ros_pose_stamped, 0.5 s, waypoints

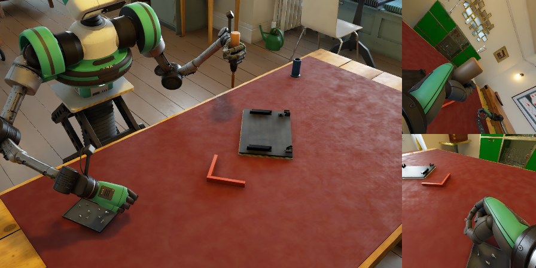R 548 -205 814, -29 55 -79, 89 46 -1, 0, tips 17 39 106, 19 52 108, 7 43 70, -10 41 62, -21 40 57. L 422 328 1091, 27 -96 3, -96 -27 0, 0, tips 15 -44 122, 24 -45 124, 5 -46 123, -9 -35 68, -22 -35 67. Base. Camera 1409 -653 1720, -62 54 -58, 66 75 0
right_pose: {position: {x: 0.5479, y: -0.2048, z: 0.8137}, orientation: {x: -0.493, y: -0.806, z: -0.168, w: 0.280}}
right_gripper: {position: 0.0000}
right_thumb: {thumb_x: 0.0175, thumb_y: 0.0389, thumb_z: 0.1061}
right_index: {index_x: 0.0191, index_y: 0.0518, index_z: 0.1079}
right_middle: {middle_x: 0.0068, middle_y: 0.0434, middle_z: 0.0700}
right_ring: {ring_x: -0.0097, ring_y: 0.0412, ring_z: 0.0623}
right_little: {little_x: -0.0212, little_y: 0.0401, little_z: 0.0566}
left_pose: {position: {x: 0.4217, y: 0.3282, z: 1.0913}, orientation: {x: 0.555, y: -0.421, z: 0.573, w: 0.431}}
left_gripper: {position: 0.0000}
left_thumb: {thumb_x: 0.0145, thumb_y: -0.0444, thumb_z: 0.1216}
left_index: {index_x: 0.0237, index_y: -0.0454, index_z: 0.1241}
left_middle: {middle_x: 0.0050, middle_y: -0.0459, middle_z: 0.1229}
left_ring: {ring_x: -0.0091, ring_y: -0.0345, ring_z: 0.0680}
left_little: {little_x: -0.0215, little_y: -0.0348, little_z: 0.0665}
base: {forward: 0.0000, left: 0.0000, turn_left: 0.000}

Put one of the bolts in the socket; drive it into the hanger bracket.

right_pose: {position: {x: 0.5595, y: -0.1027, z: 0.8422}, orientation: {x: -0.467, y: -0.738, z: -0.253, w: 0.417}}
right_gripper: {position: 0.0002}
right_thumb: {thumb_x: 0.0175, thumb_y: 0.0407, thumb_z: 0.1051}
right_index: {index_x: 0.0191, index_y: 0.0499, index_z: 0.1069}
right_middle: {middle_x: 0.0067, middle_y: 0.0433, middle_z: 0.0699}
right_ring: {ring_x: -0.0097, ring_y: 0.0413, ring_z: 0.0623}
right_little: {little_x: -0.0211, little_y: 0.0396, little_z: 0.0570}
left_pose: {position: {x: 0.4729, y: 0.2237, z: 1.1257}, orientation: {x: 0.513, y: -0.475, z: 0.527, w: 0.484}}
left_thumb: {thumb_x: 0.0195, thumb_y: -0.0654, thumb_z: 0.1116}
left_index: {index_x: 0.0159, index_y: -0.0272, index_z: 0.1137}
left_middle: {middle_x: 0.0049, middle_y: -0.0354, middle_z: 0.1162}
left_ring: {ring_x: -0.0092, ring_y: -0.0383, ring_z: 0.0623}
left_little: {little_x: -0.0208, little_y: -0.0393, little_z: 0.0586}
base: {forward: 0.0000, left: -0.0001, turn_left: 0.000}
